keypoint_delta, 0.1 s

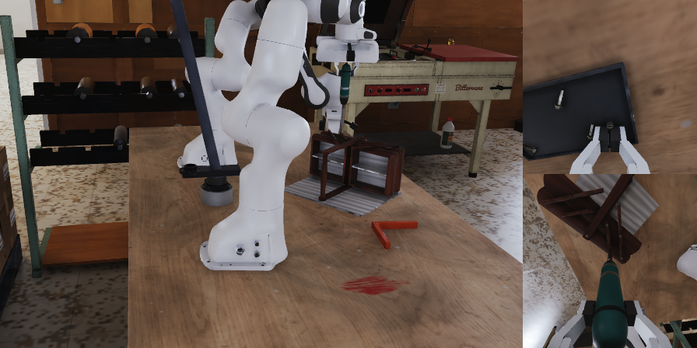R 289 297 1818, 1 100 0, -100 1 4, 31. L 315 659 2247, 0 100 0, -4 0 -100, 2. Camera 674, 1 34 94, 100 -3 0

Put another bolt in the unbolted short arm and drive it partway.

R500504501470500499530500497 L500500500501500504500500495
